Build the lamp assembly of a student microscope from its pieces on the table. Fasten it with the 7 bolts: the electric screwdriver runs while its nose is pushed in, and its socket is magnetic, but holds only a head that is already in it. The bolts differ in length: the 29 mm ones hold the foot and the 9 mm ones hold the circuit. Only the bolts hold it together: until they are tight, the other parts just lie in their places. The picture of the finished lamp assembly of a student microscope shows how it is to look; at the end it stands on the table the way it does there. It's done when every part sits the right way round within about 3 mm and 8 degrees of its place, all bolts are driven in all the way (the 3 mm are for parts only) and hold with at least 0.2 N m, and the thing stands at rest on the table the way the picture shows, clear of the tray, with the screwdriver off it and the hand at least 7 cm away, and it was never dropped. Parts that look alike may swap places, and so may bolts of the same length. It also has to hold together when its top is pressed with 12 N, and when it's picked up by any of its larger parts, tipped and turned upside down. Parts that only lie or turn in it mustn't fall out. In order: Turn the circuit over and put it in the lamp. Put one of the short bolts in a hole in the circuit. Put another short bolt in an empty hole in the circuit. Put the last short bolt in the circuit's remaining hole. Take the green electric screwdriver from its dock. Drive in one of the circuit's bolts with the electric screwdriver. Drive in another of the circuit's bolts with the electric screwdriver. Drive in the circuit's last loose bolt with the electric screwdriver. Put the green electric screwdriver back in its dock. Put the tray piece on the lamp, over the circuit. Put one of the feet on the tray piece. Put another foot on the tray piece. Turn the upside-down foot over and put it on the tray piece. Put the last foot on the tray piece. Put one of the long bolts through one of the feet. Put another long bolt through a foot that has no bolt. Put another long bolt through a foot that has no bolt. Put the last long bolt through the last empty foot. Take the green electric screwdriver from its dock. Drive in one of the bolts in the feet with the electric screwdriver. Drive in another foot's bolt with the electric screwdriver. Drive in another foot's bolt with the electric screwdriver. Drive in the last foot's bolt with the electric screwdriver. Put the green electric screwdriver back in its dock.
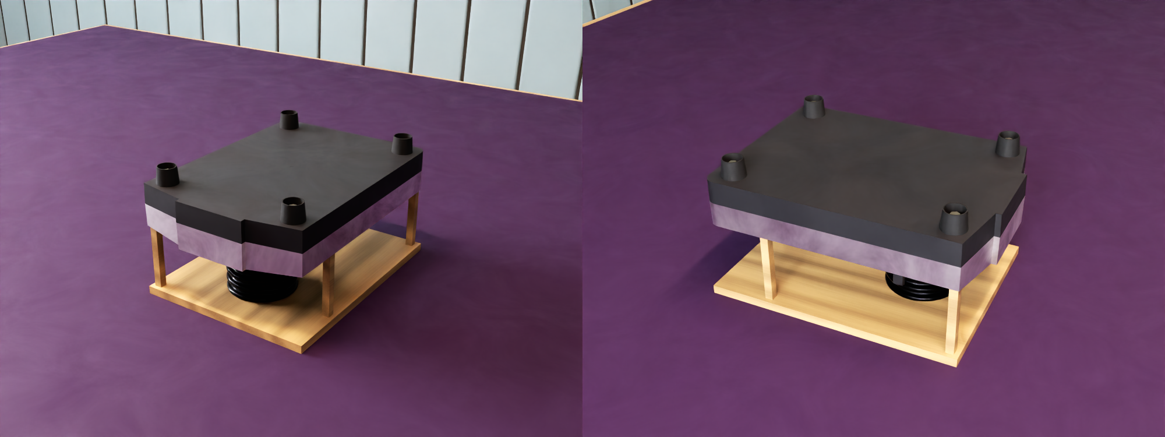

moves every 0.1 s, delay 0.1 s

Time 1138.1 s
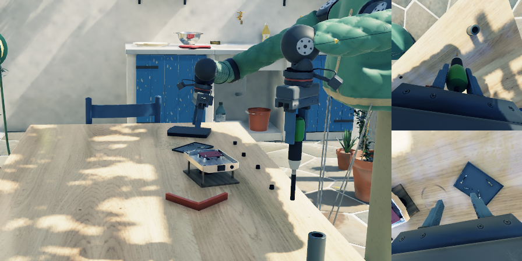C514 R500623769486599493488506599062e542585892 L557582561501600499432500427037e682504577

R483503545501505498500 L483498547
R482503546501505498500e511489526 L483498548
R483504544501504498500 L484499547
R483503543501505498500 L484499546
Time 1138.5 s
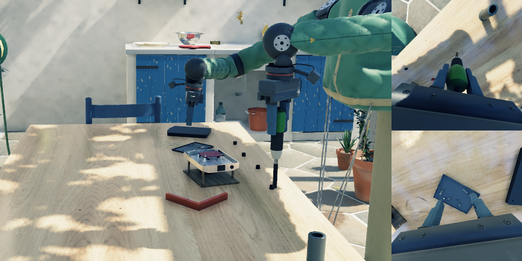C514 R492625789488599494495505600062e549580906 L549582582500600499432500427037e676511576

R482504544501505497500 L483499546
R481504545501505498500 L483500547
R481505545501505498500e510489518 L483500546
R482505545501505498500 L483501546
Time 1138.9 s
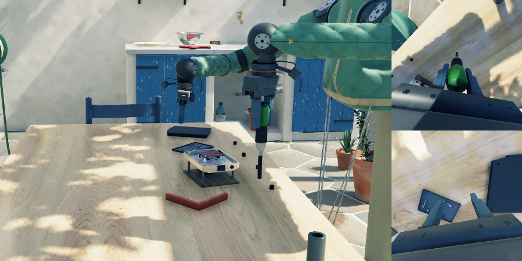C514 R485628809492600496503504600062e556576917 L542583602500600499432500427037e667523575

R482506545501505498500 L483500546
R482507546501505498500 L482500547
R483507546501505498500 L482500548e458537506
R484507545501505498500 L483501547
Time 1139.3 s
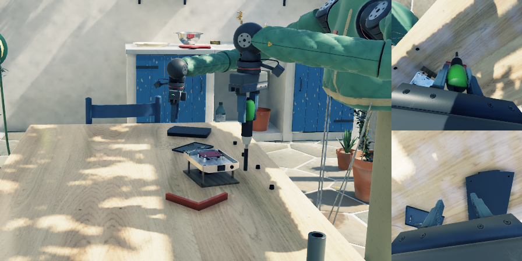C514 R477631829495600498510502599062e561572925 L535584622500600499432500427037e654539576

R484507544501505498500e506493509 L484501547
R485506539500504498500 L484502546
R487505535500504499500 L483502547
R491505524501503499500 L483501547
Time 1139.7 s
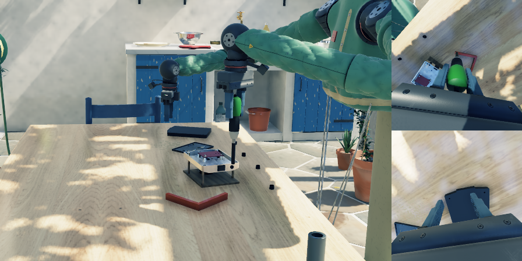C514 R470634847499600499517501598062e566568930 L527586643500600499432500427037e638552580

R495503515 L483501547e455521516
R498500507 L483503546e455512516
L484503546e455506516
L485504546e457504516
